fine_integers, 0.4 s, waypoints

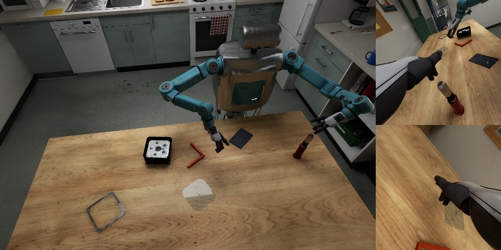R 480 -288 902, 0 1 -100, 97 25 0, 0, tips 65 96 80, 23 80 105, 5 84 111. L 524 260 999, -23 -24 -94, -44 89 -12, 0, tips 64 -95 80, 23 -80 105, 5 -84 111. Base. Camera 1194 -510 1902, -66 7 -75, 13 99 -3
47975,-28846,90161,-19144,-24785,-172,0,6478,9566,7973,2306,8042,10518,475,8394,11076,52433,25989,99903,6261,-27762,2650,0,6421,-9538,7984,2308,-8032,10477,484,-8367,11117,0,0,0

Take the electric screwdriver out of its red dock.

47953,-28865,90174,-19142,-24786,-189,0,6479,9571,7966,2303,8037,10524,492,8318,11138,53981,24374,97579,8136,-23145,4110,0,6389,-9559,7969,2324,-7991,10529,480,-8383,11122,-2,-27,-1
